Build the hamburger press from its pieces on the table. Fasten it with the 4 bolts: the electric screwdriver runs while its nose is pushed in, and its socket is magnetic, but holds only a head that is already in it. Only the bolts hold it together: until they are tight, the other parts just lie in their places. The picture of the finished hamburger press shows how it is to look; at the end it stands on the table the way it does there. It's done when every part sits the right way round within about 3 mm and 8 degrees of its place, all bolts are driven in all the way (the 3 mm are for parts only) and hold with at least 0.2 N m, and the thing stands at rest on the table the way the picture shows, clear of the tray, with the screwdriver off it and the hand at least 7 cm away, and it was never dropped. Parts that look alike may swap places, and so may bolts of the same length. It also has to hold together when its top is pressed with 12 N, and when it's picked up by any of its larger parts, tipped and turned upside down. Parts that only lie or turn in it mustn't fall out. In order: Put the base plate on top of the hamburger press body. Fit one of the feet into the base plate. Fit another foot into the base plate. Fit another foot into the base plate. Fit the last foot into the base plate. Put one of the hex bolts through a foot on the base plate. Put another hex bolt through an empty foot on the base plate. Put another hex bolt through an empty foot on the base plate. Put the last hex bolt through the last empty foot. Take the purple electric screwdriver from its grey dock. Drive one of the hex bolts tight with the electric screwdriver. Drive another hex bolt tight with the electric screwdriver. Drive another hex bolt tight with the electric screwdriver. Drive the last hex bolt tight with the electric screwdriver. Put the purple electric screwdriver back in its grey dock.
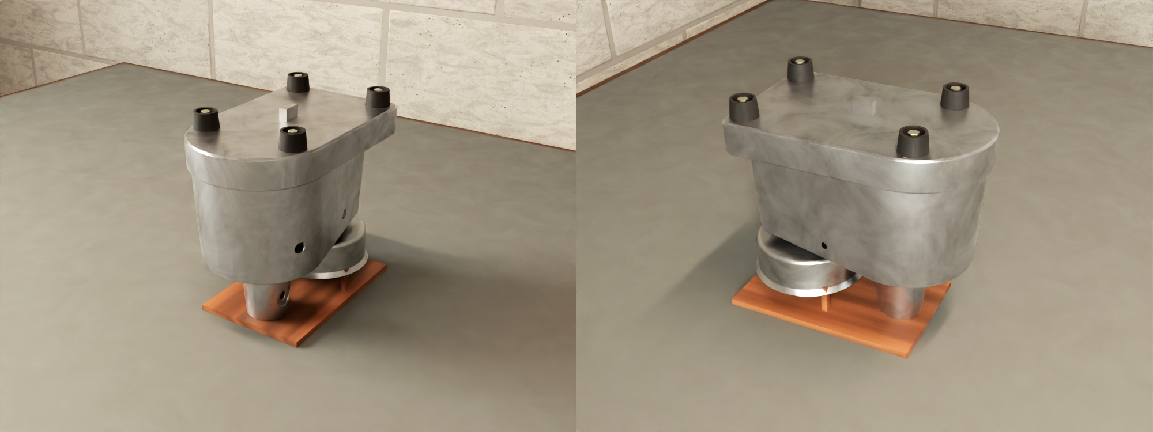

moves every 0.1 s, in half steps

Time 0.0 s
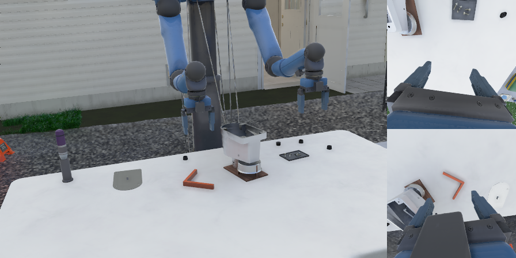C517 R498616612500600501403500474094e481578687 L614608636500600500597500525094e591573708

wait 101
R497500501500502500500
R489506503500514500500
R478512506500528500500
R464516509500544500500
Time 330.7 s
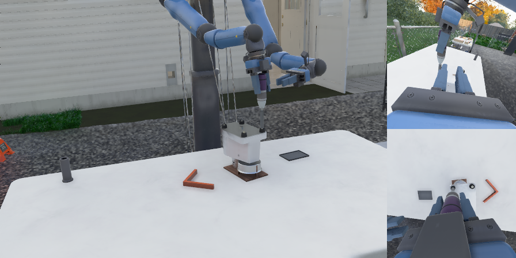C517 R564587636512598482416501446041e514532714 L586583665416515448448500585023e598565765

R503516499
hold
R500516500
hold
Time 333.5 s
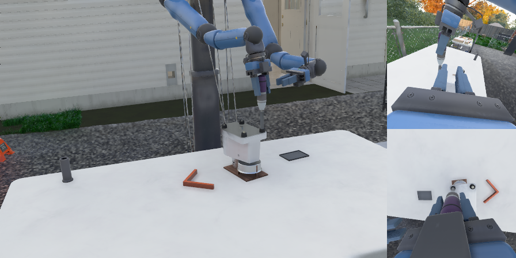C517 R564588636512598482416501446041e513532714 L586583665416515448448501585023e598565765

R500522500
hold
hold
hold
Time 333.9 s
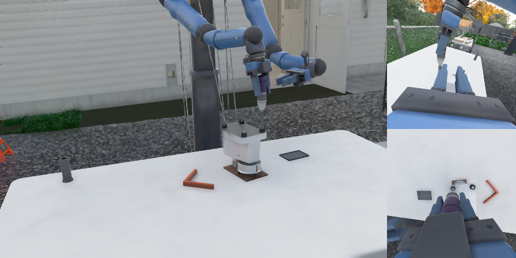C517 R564589636512598482417500445040e513532714 L586583665416515448448501585023e598565765

hold
hold
hold
hold
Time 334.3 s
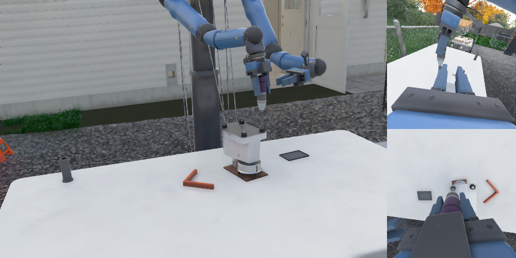C517 R564589636512598482416501446040e513532714 L586583665416515448448501585023e598565765

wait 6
R499518502
R499504502
R500488500
R499474502
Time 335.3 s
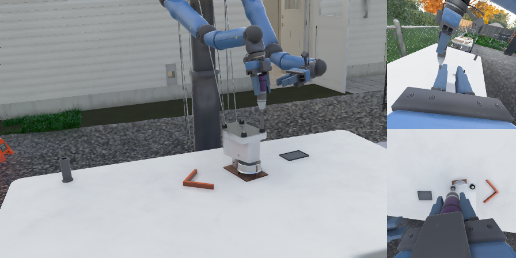C517 R564587636512598482416501446040e513533714 L586583665416515448448500585023e598565765

R497462501
R485458494500504500500
R467466485500508500500
R447478472500510500500
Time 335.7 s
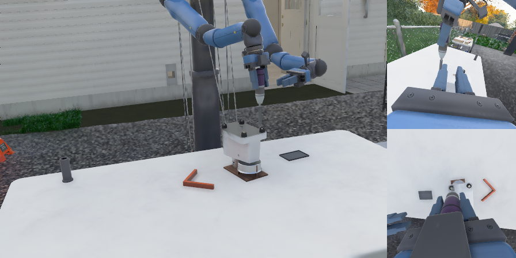C517 R560580634512598482414501449040e512532713 L586583665416515448448500585023e598565765

R435488460500512500500
R437498461500512500500
R446504469500510500500
R463504481499506502500
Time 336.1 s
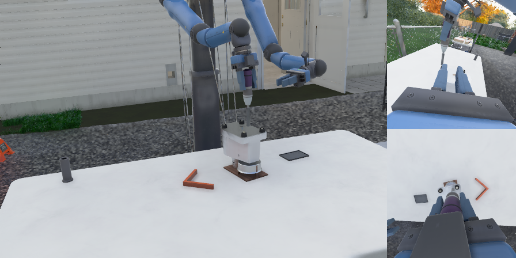C517 R547580626510598482410501456040e506531709 L586583664416515448448500585023e598565765

R478500490499504502500
R491496499
R496496502
R499498502
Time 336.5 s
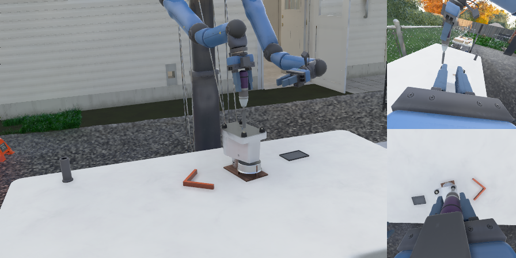C517 R544581625509598481409500458040e505531708 L586583665416515448448500585023e598565765

hold
hold
hold
hold
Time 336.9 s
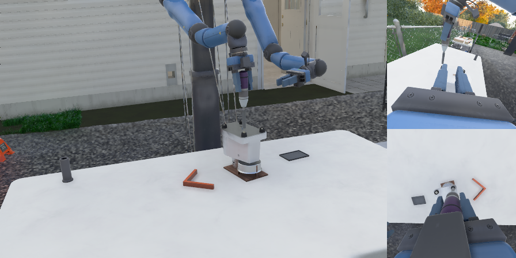C517 R544581624509598481409501458040e505530708 L586583664416515448448500585023e598565765

hold
hold
hold
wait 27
R500498504
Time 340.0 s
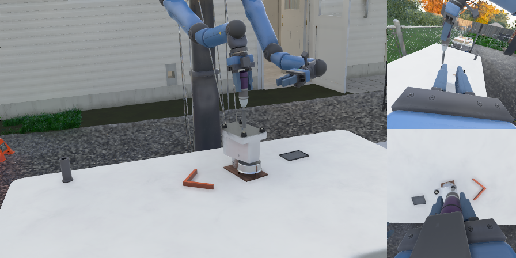C517 R544581624509598481409500458040e505530708 L586583665416515448448500585023e598565765

R500504507
R501512510
R500516507
R500520504
